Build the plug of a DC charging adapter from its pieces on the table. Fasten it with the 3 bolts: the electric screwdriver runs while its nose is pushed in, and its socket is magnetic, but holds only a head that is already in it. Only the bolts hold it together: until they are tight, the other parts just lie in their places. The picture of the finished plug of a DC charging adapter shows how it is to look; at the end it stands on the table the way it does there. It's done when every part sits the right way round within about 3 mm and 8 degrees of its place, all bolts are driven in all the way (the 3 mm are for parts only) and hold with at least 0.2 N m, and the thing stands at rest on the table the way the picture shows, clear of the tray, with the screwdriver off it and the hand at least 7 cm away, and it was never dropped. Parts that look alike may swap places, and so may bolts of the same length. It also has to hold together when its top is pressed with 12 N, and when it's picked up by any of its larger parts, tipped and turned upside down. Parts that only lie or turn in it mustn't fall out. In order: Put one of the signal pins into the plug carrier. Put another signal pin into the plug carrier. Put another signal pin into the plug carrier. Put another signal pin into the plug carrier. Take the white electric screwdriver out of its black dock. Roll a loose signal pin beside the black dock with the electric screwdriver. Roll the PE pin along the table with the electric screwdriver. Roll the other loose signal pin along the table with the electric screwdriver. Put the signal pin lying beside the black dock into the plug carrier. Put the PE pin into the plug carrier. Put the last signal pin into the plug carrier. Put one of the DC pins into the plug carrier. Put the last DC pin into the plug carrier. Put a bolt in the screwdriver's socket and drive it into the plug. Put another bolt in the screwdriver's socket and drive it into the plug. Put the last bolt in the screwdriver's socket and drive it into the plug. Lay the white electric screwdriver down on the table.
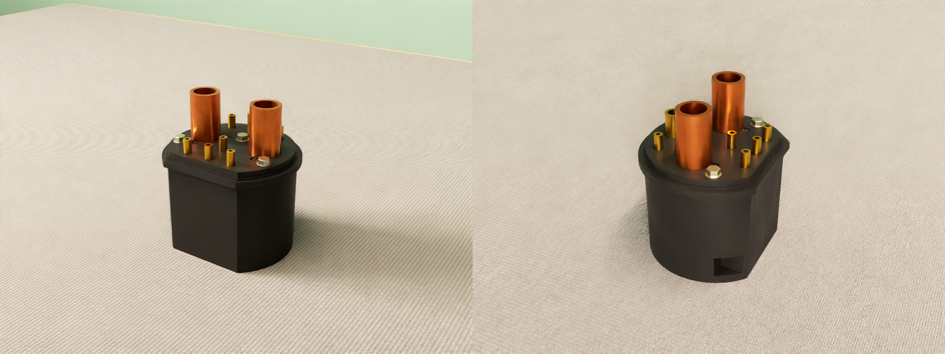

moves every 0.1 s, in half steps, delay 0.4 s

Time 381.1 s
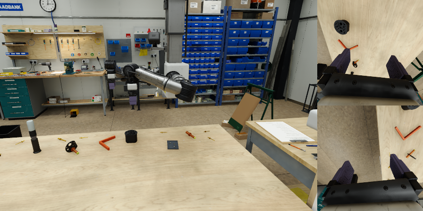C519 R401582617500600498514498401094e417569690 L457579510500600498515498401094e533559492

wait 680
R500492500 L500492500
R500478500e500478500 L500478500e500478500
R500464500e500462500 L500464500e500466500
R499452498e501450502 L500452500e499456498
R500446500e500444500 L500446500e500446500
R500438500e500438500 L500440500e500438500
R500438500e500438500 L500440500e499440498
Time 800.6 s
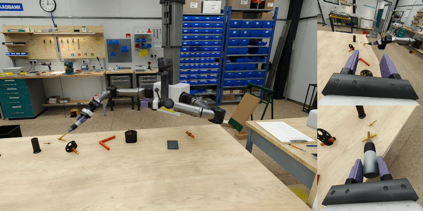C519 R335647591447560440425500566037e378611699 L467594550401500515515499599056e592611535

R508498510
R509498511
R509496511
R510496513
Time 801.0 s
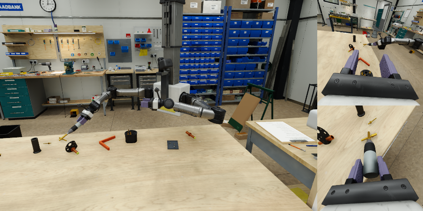C519 R336650591447560440425500566037e378612699 L467594550401500515515499599056e592611535

R511498515
R513498516
R511498515
R511498515
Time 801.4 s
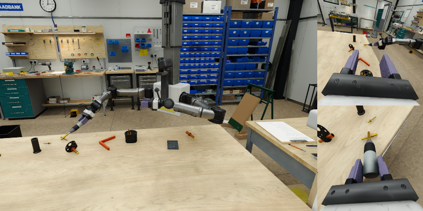C519 R338649594447559440425500566037e379613701 L467594550401500515515499599056e592611535

R511498515
R512498516
R511496515
R506494506
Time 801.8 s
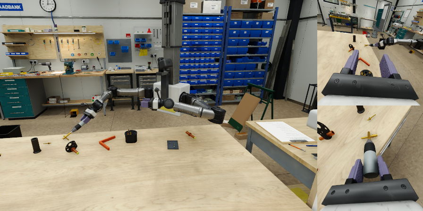C519 R340649597447559440425500566037e379613705 L467594550401500515515499599056e592611535

R500488500
R496480497e499486498
R499472498
R506472499
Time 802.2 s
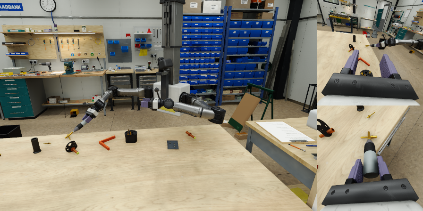C519 R343649600447560440425499566037e379613709 L467594550401500515515499599056e592611535

R518478504
R533478507
R543482508
R540486505
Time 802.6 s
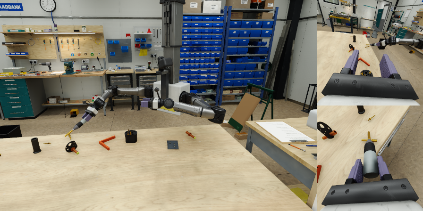C519 R343645600447560440425500566037e379611709 L467594550401500515515499599056e592611535

R527490503
R512494500
hold
hold
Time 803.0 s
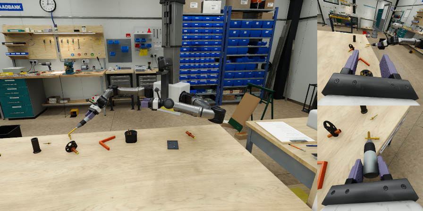C519 R351642601447559440425499566037e380610711 L467594550401500515515499599056e592611535

hold
hold
hold
hold
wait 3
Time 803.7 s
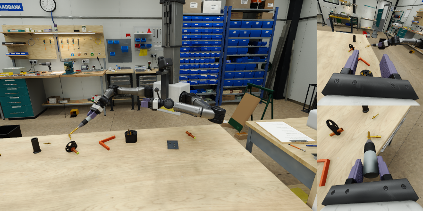C519 R353641602447560440425500566037e380610712 L467594550401500515515499599056e592611535

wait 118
R500494500 L502500499499500498500
R501482502 L506502499499502494500
R505462504 L513506495499506487500e515476506
R509438509e503480510 L521508493496510477500
R510420513 L527512494495512471500e515496506
R509418516 L530514497494514469500
R509416511 L534506495492516470500
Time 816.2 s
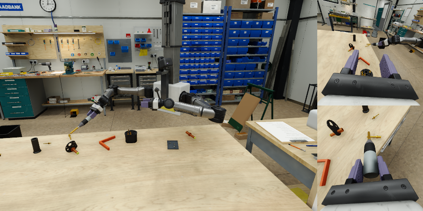C519 R353640602447560440425500566037e380610712 L468594550401502516516499599056e593609535

R506444506 L532514491491516468500
R503466501 L532514491490516466500
L533514493490514466500
R500494500 L533516493490514469500
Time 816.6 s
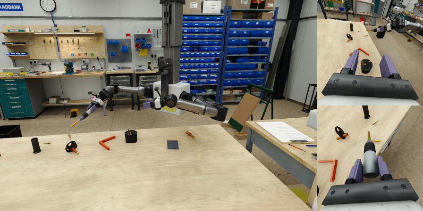C519 R356625604447560440425500566037e380605714 L474596549405521523524499597056e596607536

L532522491490514469500
L531524490487514468500
L533524489487514468500
L534526490485516469500
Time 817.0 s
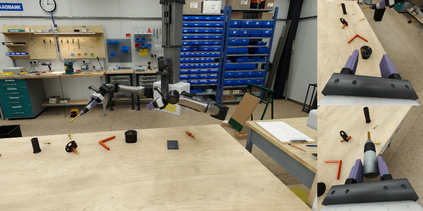C519 R356617605447560440425500566037e381603714 L481599547416545531534499594056e596605537

L535530489485516469500e496482500
L534534490485514469500
L534534490484514472500
L534540488483514473500
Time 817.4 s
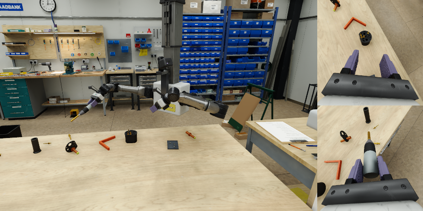C519 R356617605447560440425500566037e381603714 L488604545433566534544498590056e595603536

L536544487482514471500
L535544489480514472500
L534546488480516472500
L533546486478516473500
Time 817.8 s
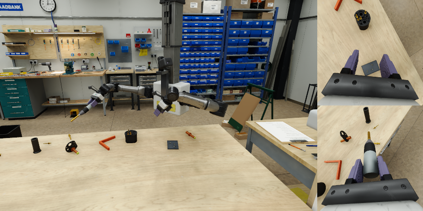C519 R356617605447560440425500566037e381602714 L496611543453582532553498584056e594600536

L533546486479514475500e502490503
L535546485479514475500
L537544484477514476500
L532540487479512479500
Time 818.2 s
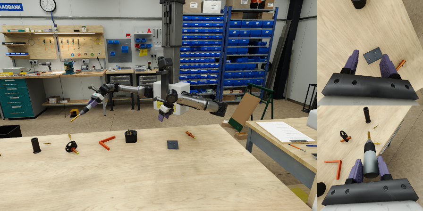C519 R357617605447560440425500566037e381602714 L504620540474594523562498578056e594600536

L522530490485508485500
L513518495491506491500
hold
L502502499499500498500
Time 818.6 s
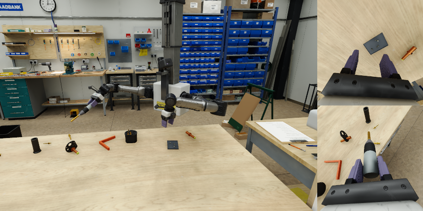C519 R357617605447560440425500566037e381603714 L511630537494599509570498572056e595599537

hold
hold
hold
hold
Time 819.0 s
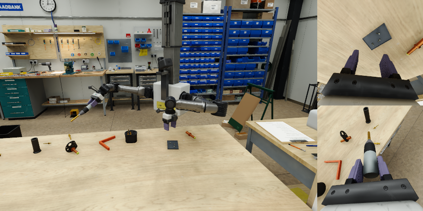C519 R357617605447560440425500566037e381603714 L515635535501600501573498568056e595600537

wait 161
B502502501
B506506504
L498498497 B511511507
B517517510
B522522513
B527527517
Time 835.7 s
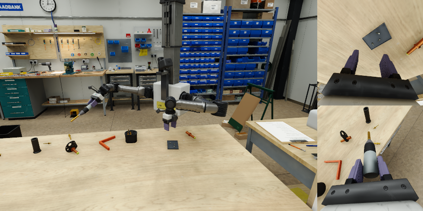C519 R357617605447560440425499566037e381603714 L515635535502600501573498569056e595600537

B532530519
B537534522
B541537524
B546539526
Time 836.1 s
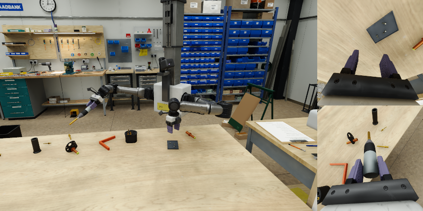C519 R360617588449560438422499563037e381603700 L521635523502600501570498571056e600600529

B550541527
B553542529
B555542530
B557542531
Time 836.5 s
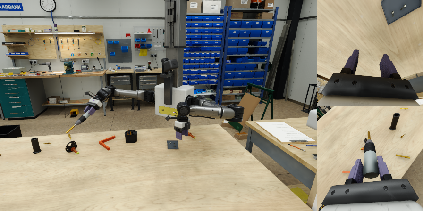C519 R369617554453560435418500558037e381603670 L533635501502600501565498576056e611600513

B559541531
B560539531
B560538530
B558535529
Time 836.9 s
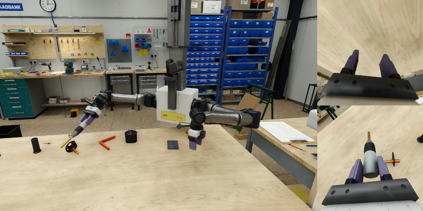C519 R380617511459560431414500550037e383603628 L549635472501600501558498581056e626600492

B557532528
B555529527
B551526525
B547523523
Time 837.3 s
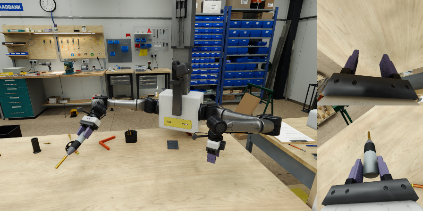C519 R394617466466559427409500542037e386603583 L565635443501600501551498586056e640600470

B542520520
B537516517
R499498503 B531513514
B524510512
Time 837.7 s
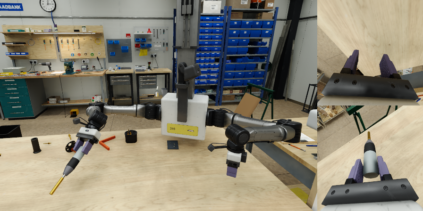C519 R406616429472559425406500535037e390603544 L579634420501600502544498590056e653600452

B518507509
B511504505
hold
hold
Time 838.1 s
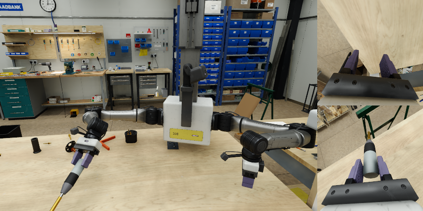C519 R415616406476559423405500530037e393603518 L588634405501600502539498592056e660600441

hold
hold
hold
hold
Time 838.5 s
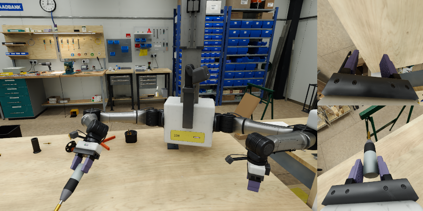C519 R417617400477559423404500529037e394603510 L590634402501600502538498593056e662600437

hold
hold
hold
hold
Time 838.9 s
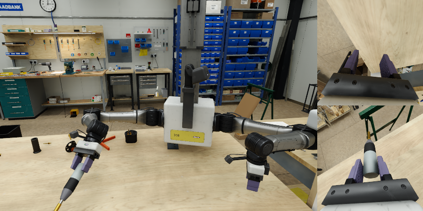C519 R417617401477559423404500529037e394603510 L590635402501600502538498593056e662600437

hold
hold
L500502500
R500496500 L500510500
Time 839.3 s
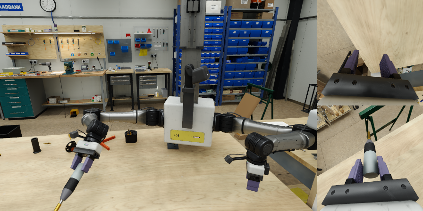C519 R417617401477560423404500529037e394603510 L590635403501600502538498593056e662600437

Re501512497 L499518498e500518500
R500498500 L499522498
Re501516497 L500518500e500522500
L500508500
hold
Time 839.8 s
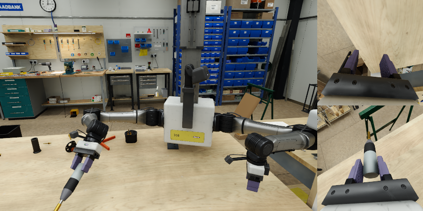C519 R417617401477560423404500529037e394603510 L590635402501600502538498593056e662600437

hold
hold
hold
hold
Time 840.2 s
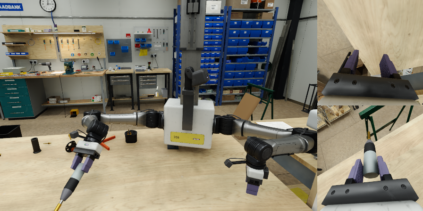C519 R417617401477560423404499529037e394606509 L590639403501600502538498593056e662605437

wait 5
R493496504498502501500
R481496511498504501500
R463494523496510500500
R443492537494516501500
R426492548495520503500
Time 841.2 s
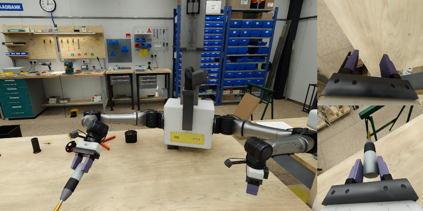C519 R417617401477560423404500529037e394606509 L590639402501600502538498593056e662604437

R419492552495522503500
R418492555495524503500
R417492556493524504500
R415492557493524504500
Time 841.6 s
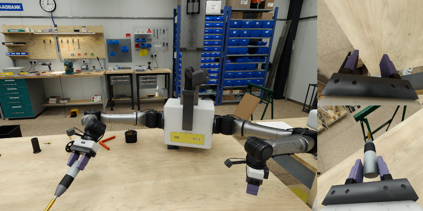C519 R409616406471558424407500536037e393607515 L590639402501600502538498593056e663604437

R413492558495524503500
R412490556495524503500
R414488555495524503500
R417490556494524506500
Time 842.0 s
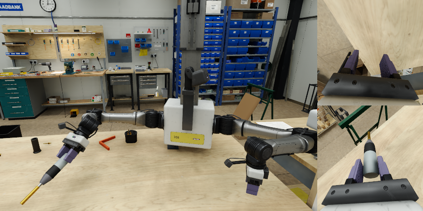C519 R392615418457555429414499552037e391610528 L590639402501600502538498593056e663604437

R417496556494524506500
R418500558496524505500
R416502558496526505500
R416508558496526505500
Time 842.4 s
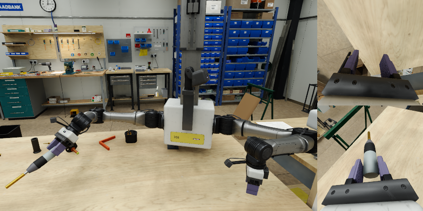C519 R373613430444552436425500566037e391612538 L590639402501600502538498593056e663604437

R418514558496524505500
R419522559497524506500
R420528558497524506500e505512525
R422530557497524506500
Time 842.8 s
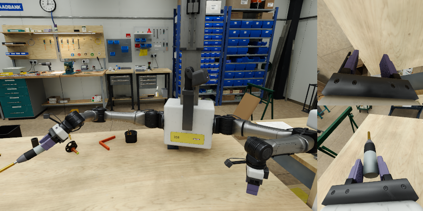C519 R355613443431549446439500579037e392614547 L590639402501600502538498593056e663604437

R424532556497522506500
R426536555497522506500
R427544557498522505500
R428546556498522505500
